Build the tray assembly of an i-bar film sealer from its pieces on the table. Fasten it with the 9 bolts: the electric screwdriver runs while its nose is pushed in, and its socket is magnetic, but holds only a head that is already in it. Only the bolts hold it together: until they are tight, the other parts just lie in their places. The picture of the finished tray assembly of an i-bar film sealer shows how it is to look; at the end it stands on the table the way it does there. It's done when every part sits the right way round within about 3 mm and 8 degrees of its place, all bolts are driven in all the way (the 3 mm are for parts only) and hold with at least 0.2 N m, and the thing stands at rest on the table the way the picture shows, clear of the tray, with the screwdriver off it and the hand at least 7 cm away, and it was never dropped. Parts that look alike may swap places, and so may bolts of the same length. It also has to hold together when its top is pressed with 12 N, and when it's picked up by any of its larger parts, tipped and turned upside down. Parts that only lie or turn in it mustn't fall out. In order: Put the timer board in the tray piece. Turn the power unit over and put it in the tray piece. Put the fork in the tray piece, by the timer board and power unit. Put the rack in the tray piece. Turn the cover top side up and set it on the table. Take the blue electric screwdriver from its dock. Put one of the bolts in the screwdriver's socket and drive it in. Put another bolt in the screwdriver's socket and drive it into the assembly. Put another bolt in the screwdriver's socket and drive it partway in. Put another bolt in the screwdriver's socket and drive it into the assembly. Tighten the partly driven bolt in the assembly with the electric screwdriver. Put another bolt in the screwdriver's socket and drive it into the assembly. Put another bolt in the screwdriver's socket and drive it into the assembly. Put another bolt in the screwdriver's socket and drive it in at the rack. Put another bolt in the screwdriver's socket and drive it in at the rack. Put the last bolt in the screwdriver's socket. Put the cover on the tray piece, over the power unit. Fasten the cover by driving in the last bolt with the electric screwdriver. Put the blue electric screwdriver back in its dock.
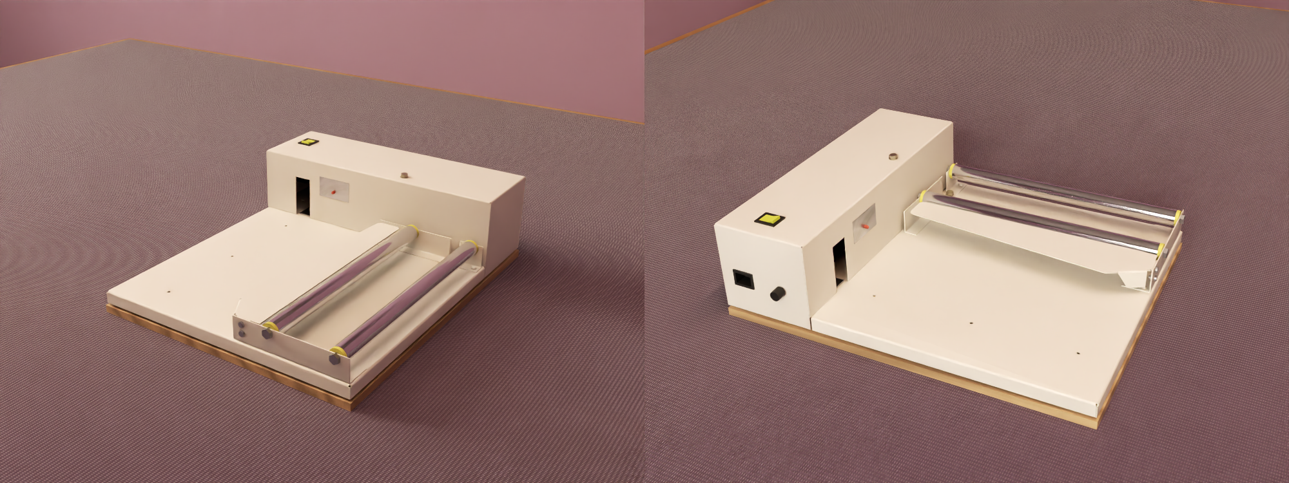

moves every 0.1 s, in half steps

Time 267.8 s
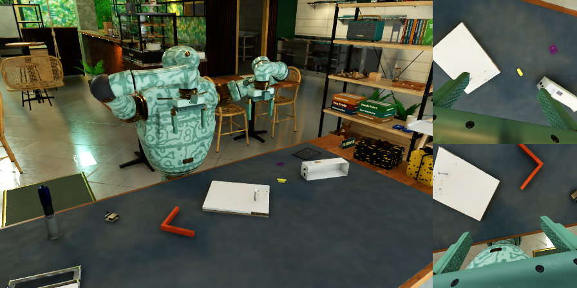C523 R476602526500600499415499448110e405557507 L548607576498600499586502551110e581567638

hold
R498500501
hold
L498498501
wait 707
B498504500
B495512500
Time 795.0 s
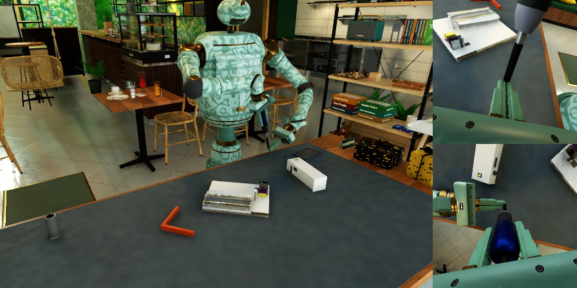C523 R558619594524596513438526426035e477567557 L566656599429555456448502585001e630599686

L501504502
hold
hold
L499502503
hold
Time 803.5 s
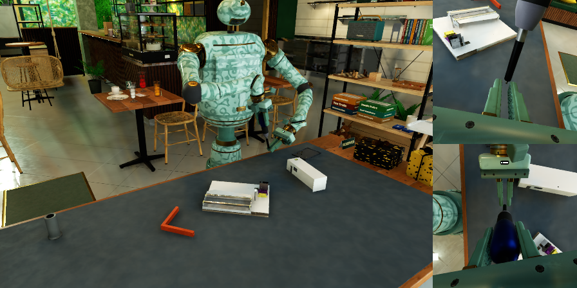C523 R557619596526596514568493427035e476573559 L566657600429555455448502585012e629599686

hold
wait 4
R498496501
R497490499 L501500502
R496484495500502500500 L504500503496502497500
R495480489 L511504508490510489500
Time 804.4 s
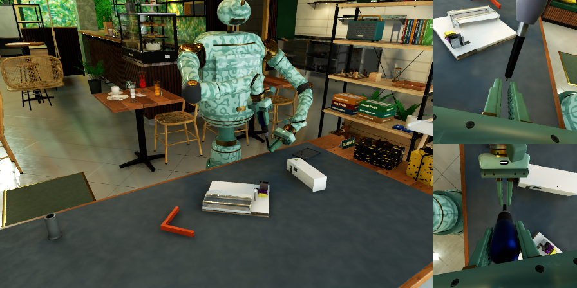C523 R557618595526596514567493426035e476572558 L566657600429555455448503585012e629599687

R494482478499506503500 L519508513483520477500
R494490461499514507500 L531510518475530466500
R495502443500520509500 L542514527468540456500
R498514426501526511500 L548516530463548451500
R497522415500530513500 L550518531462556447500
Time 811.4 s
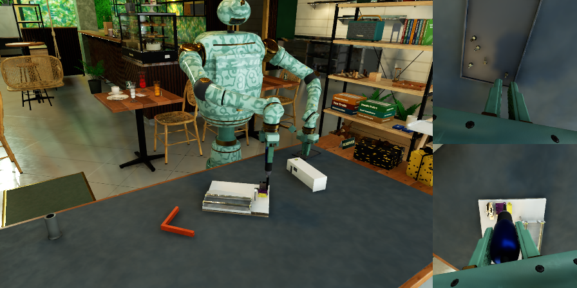C523 R556638535500600498502498400035e488570560 L625681635496600499563502423012e640585694

hold
hold
hold
hold
hold
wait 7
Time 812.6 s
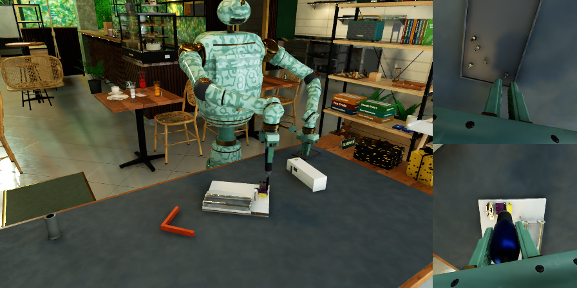C523 R556638535500600498502498400035e488570560 L625681635496600499563502423012e640585694

hold
hold
hold
hold
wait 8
R501500502 L501500502500500500497
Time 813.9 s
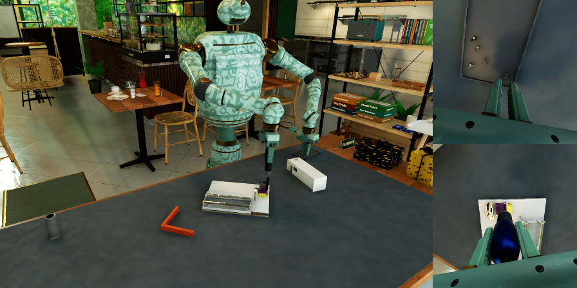C523 R556638535500600498502498400035e488570560 L625681635496600499563502423012e640585694

R501504502 L504504505502500499509
R503506501 L505508506
R502504499 L505508506503500496500
R500504500 L505508506
R501506502 L505508506501502497500
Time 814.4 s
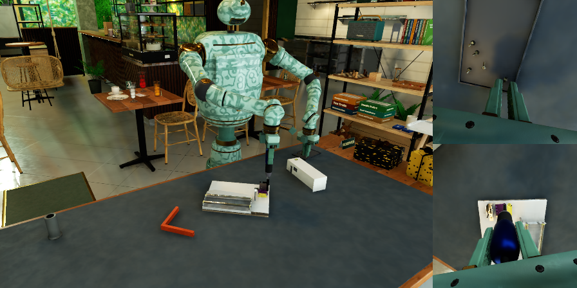C523 R556640535499600498502498400035e489571561 L626683636498600501563502423011e639585693

R501506502 L503508507502502499500
R500504500 L502510504502500499503
L501510502
R498500501 L501508502500500500497
R500502500 L500504500500500500497
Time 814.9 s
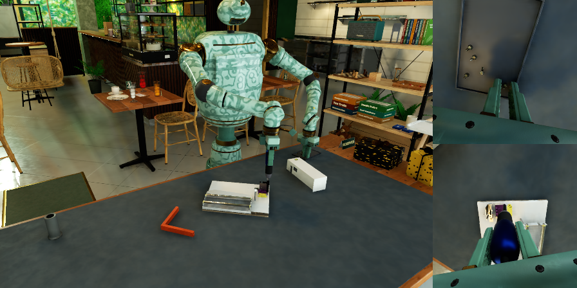C523 R556642535500600498502498400035e489572561 L627685637499600502563502422008e639587693

R500502500 L498502501
R501502502
R500498500
L500498500
R498498501
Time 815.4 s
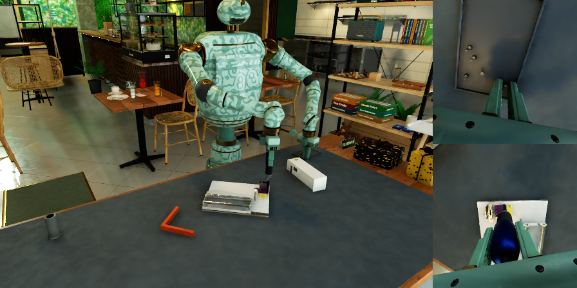C523 R557642535499600498503498400035e490572562 L627685637499600502563503422011e639587693

L500498500500500500503
hold
L502500499500500500497
hold
hold
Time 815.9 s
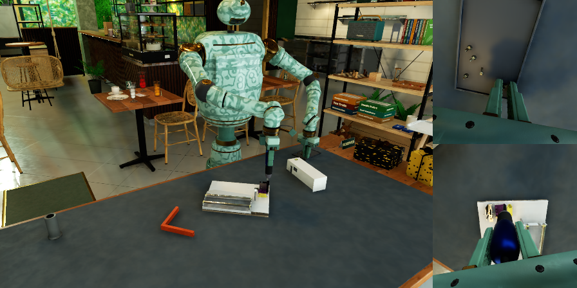C523 R556642535500600498502498400035e489572562 L627685637498600502563503422010e639587692

L498498501
hold
R499498503
R498498501
R497500499
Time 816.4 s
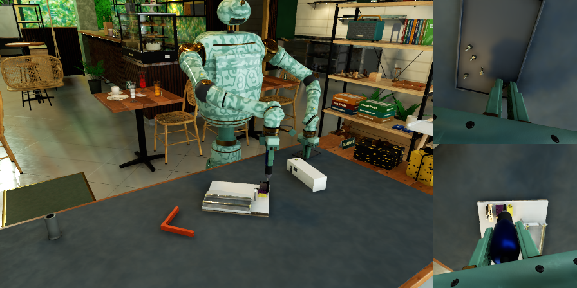C523 R556642535500600498502498400035e489572561 L627685636498600502563503422010e639587692

R499500498
R501500497
R504496498
R503496501
R502498504
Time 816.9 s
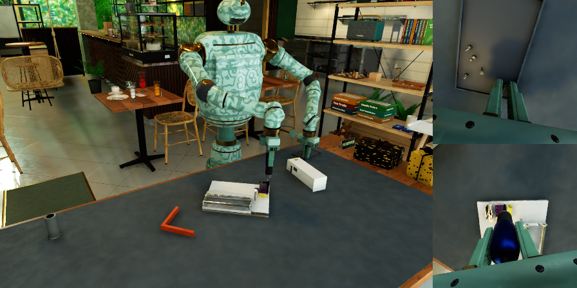C523 R557642535499600499502499400035e490572562 L627685637498600502563503422010e639587692

hold
R499500503
R498500501
R496500502
R496500502
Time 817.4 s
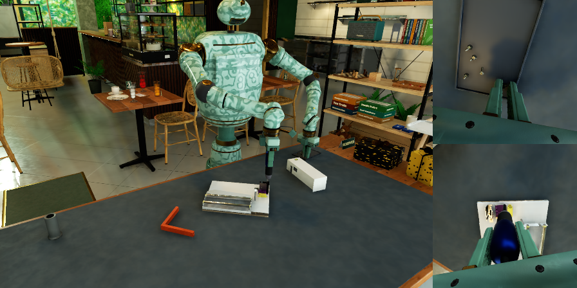C523 R556643535499600498502498400035e489573562 L627685637498600502563503422010e639587692

R497500499
hold
R499500498
R502500499
hold
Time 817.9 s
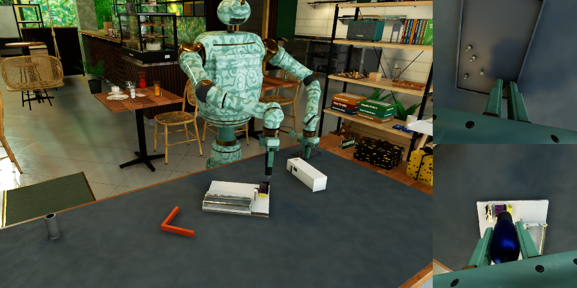C523 R556643535499600498502498400035e490573562 L627685637498600502563503422010e639587692

R499500498
hold
R500498500
hold
hold
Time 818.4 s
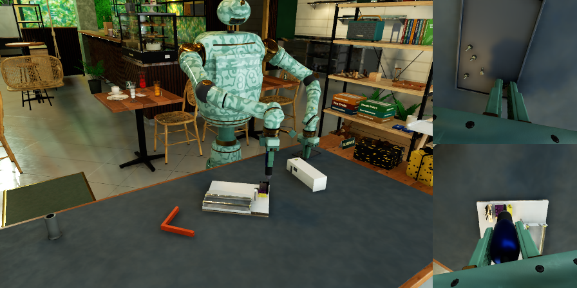C523 R556643535499600498502498400035e490573562 L627685637498600502563503422010e639587692

hold
hold
Re498542519
hold
R497500499
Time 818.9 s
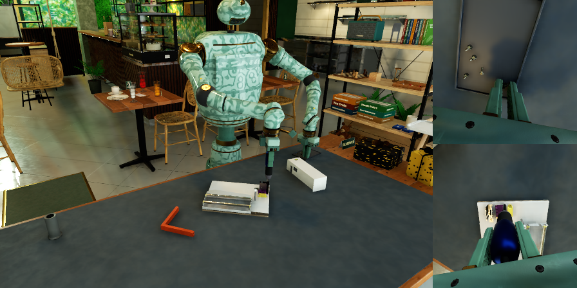C523 R557643535499600499502499400035e490578564 L627685637498600502563503422010e639587692

L500502500
L500504500
L500504500
L500504500
hold
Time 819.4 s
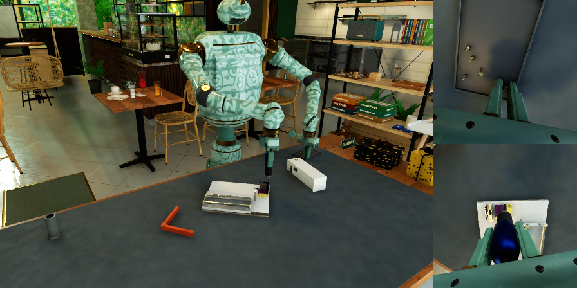C523 R556643535499600498502498400035e490578564 L627686636498600502563503422009e638587692

R500498500500500500500 L500500500
hold
hold
hold
hold
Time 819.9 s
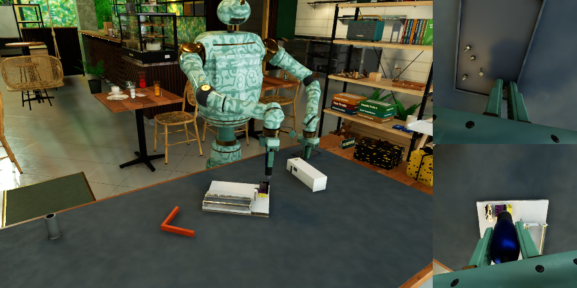C523 R556643535499600499502499400035e490578564 L627686637498600502563503422009e638587692

hold
hold
hold
hold
hold
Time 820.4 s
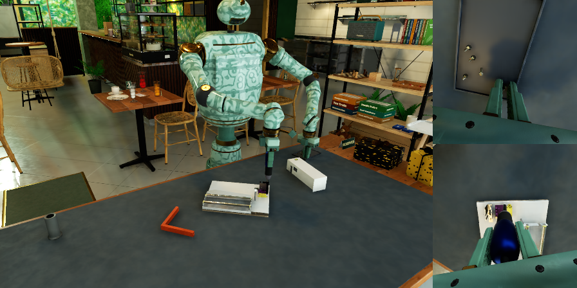C523 R556643535499600499502499400035e490578564 L627686636498600502563503422009e638587692

hold
R498500501 L500498500
R498502501 L498496501499500498497
R498506501
R498508501
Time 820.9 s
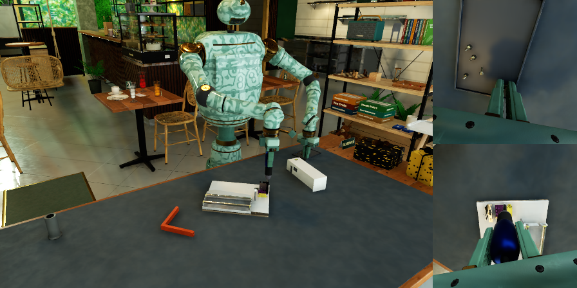C523 R556643535499600499502499400035e490578564 L627686636499600502563502422006e638587692

R498508501
hold
R498506501
R498508501
hold
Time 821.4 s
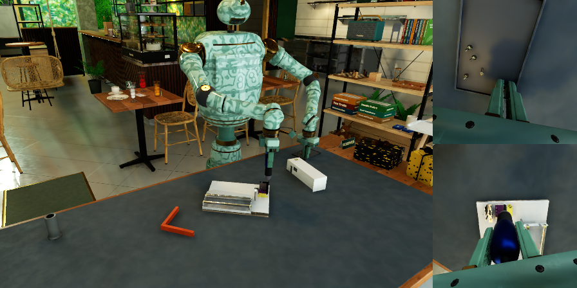C523 R556644535499600498502498400035e490578564 L627686637499600502563502422006e638587692

hold
L500498500
R497506499 L501494502
L502490504
L503490507
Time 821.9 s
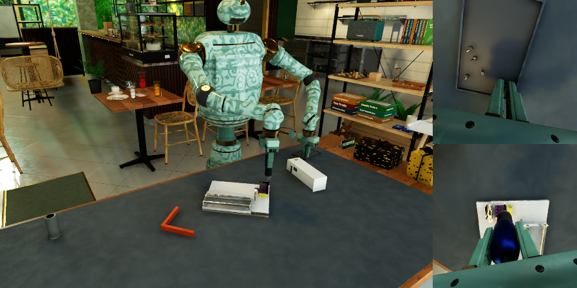C523 R556644535500600499502499400035e490578564 L627685637499600502563502422006e639586693

R496508502 L504496509
L504504509
L501508506
L499506503500500500503
R498508501 L500504500
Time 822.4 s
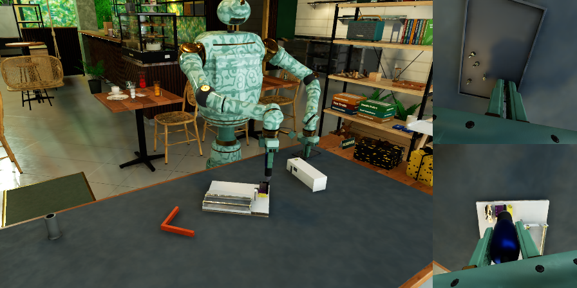C523 R556644535500600498502498400035e489579564 L627685639499600502563502422008e639586694

hold
hold
hold
L500496500
R497506499 L497494499
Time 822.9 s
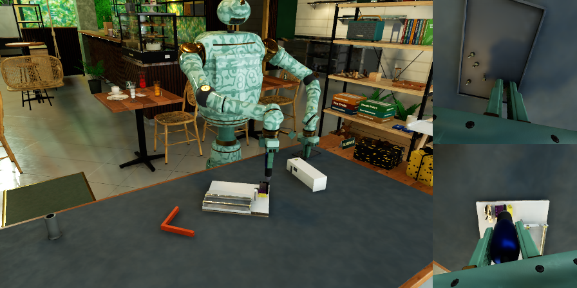C523 R556644535500600498502498400035e490579565 L628685639499600502563502422008e639586694

L496490497498500501500
L498484496499500503503
R498506501 L497480495499498503500
L493480495499496503500
L491484495498496501500
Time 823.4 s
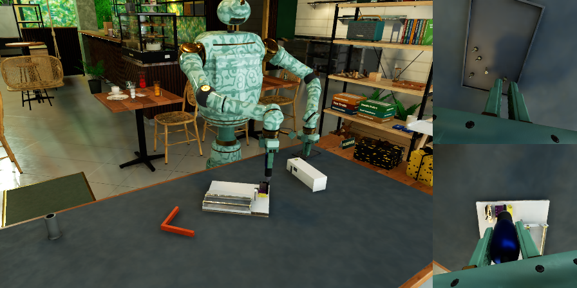C523 R556644535500600499502499400035e490579565 L627682638498600501564502423011e640584695

L493488495496496502500
L495494494
L496500497
L497502499501500502500
hold
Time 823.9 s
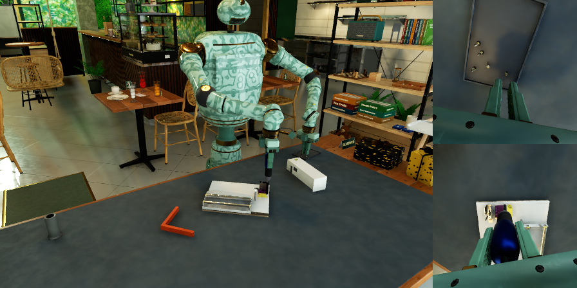C523 R556645535500600499503499400035e490579565 L625680637497600499565502424011e640584696

hold
L500500500
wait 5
R498502501
R498496501
R498490501
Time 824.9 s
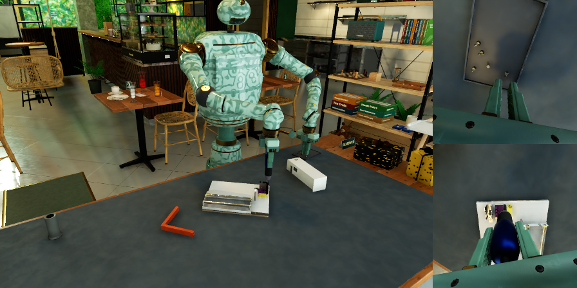C523 R556644535500600498502499400035e489578564 L625680637496600500565502424011e640584695

R494480505
R487466511
R480464518
R471474527
R468488531
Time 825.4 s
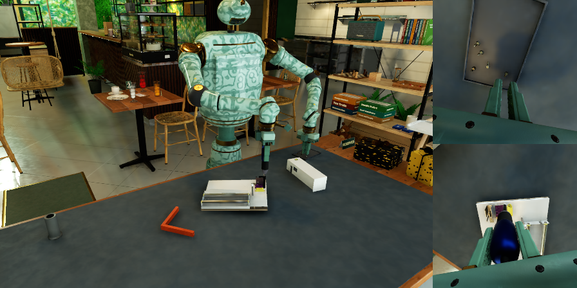C523 R552638540501600498502498400035e482577562 L625680637496600500565502424011e640584695

R471498527
R479504521
R487508511
R493506503
hold
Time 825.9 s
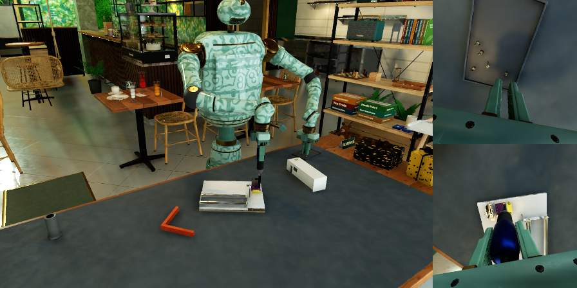C523 R548640543500600498502498400035e477579562 L625680637496600500565502424011e640584695

hold
hold
hold
hold
hold
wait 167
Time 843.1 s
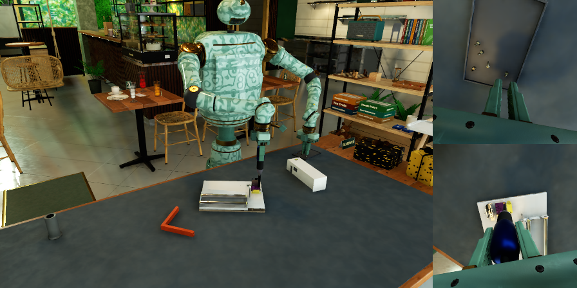C523 R548640543499600498502498400035e477579562 L625680637496600500565502424011e640584695

R495494507
R488492512
R479492521
R474492528
R474496528
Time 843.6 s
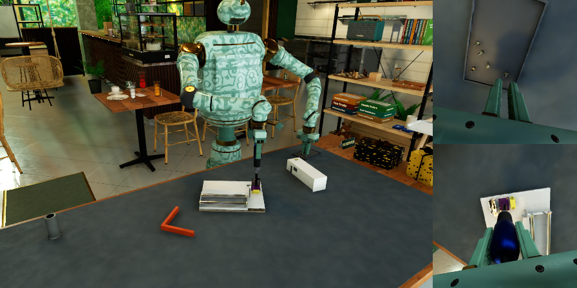C523 R545639547500600498502498400035e472579561 L625680637496600500565502424011e640584695

R474500524503500501500
R483504515
R493504508
R497502504
hold
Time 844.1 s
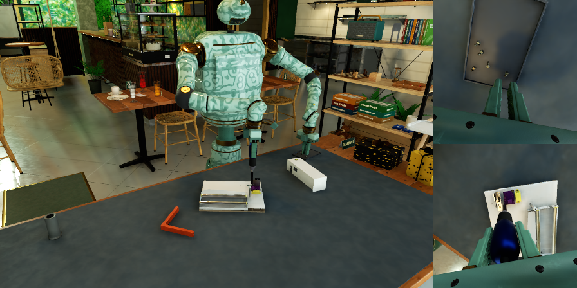C523 R541640551499600499502499400035e468579561 L625680637496600500565502424011e640584695

hold
hold
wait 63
R498500501 L500502500500502500497
R497502499 L500506500500504500509
R499504498 L498508501500506500503
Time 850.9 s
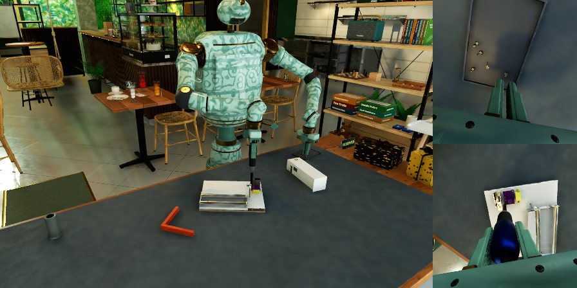C523 R541641551499600499502499400035e468579561 L625681637496600500564503423010e640584695

R499506498 L498510501499506498500
R500506500 L499510503499506498500
R501504502 L499510503500506500500
R501502502 L498508501500504500500
R499502503 L500508500
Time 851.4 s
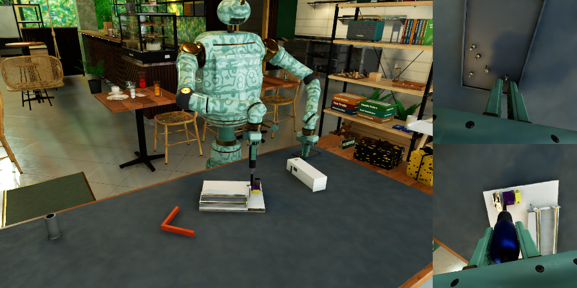C523 R541643550499600499502499400035e469580562 L625684637496600500560502420010e639586694

R498502501 L500508500
L498508501
R500498500 L500498500
hold
R499498503
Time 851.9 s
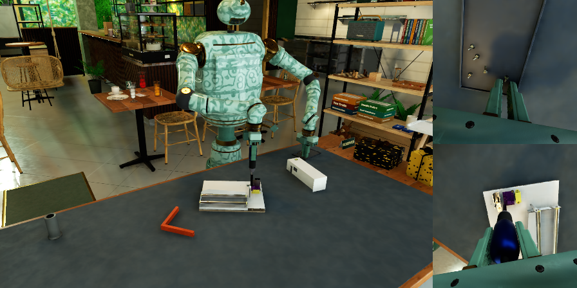C523 R541643550499600499502499400035e469581562 L625685637496600500560502420010e639586694

hold
hold
hold
hold
hold
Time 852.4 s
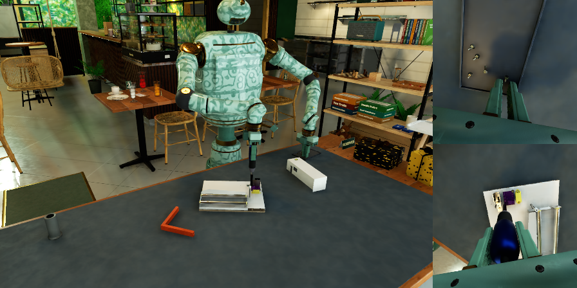C523 R541643551499600499502499400035e468581562 L625685637496600500560502420010e639586694

hold
hold
R499498498
R498498496
R501498497
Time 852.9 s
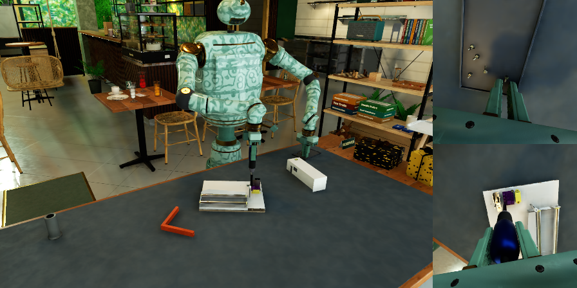C523 R541643550499600499502499400035e468581562 L625685637496600500560502420010e639586694

hold
R502500504
hold
R498498505
hold
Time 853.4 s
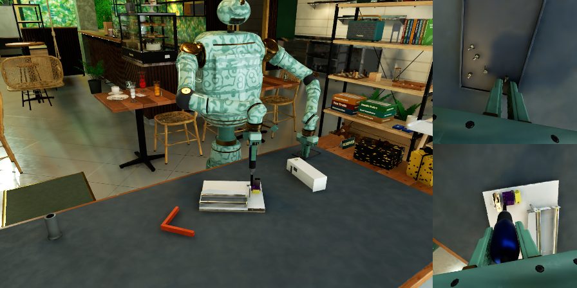C523 R541643550499600499502499400035e469581562 L625685637496600500560502420010e639586694

R496500502
R496500500
R496498500
R496498497
R498500496
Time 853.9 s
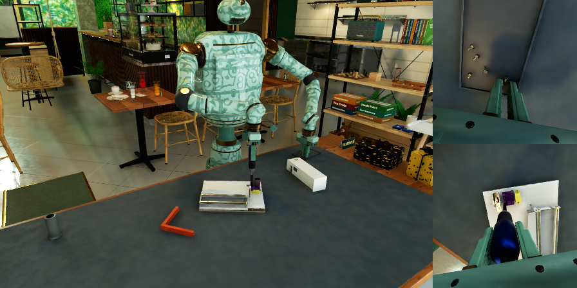C523 R540643550500600499502499400035e468581562 L625685637496600500560502420010e639586694

R501500497
R503498501
R503498501498500501500
R501498502
R499498503
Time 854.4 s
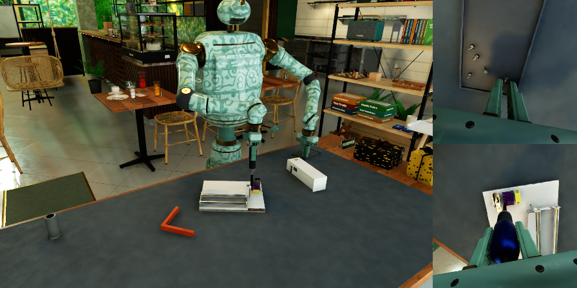C523 R541643550499600499502499400035e469581562 L625685637496600500560502420010e639586694

hold
R498498501
hold
hold
Re500490496
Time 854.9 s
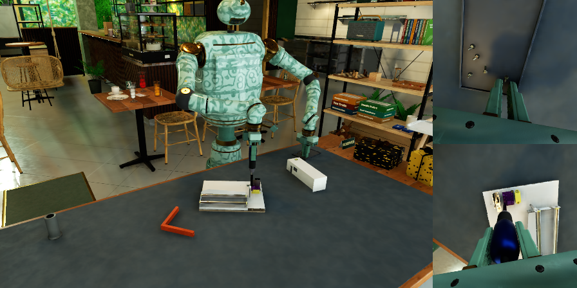C523 R541643550500600499502499400035e468581562 L625685637496600500560502420010e639586694

hold
hold
L498500501
L498502501
L498504501
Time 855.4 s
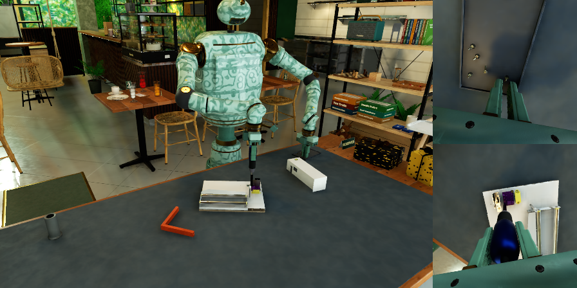C523 R541643550500600499502499400035e468579561 L625685637496600500560502420010e639586694

L499504503
L499504503
L500504500
hold
hold
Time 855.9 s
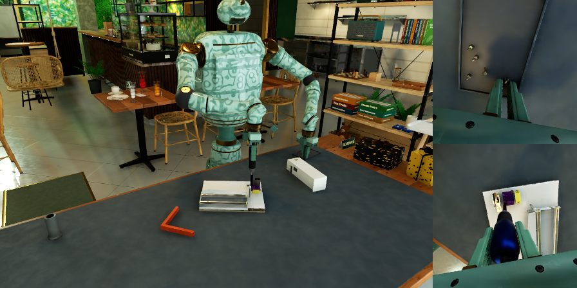C523 R541643550500600499502499400035e468579561 L625686637496600500560502420010e638587694

hold
hold
hold
hold
hold
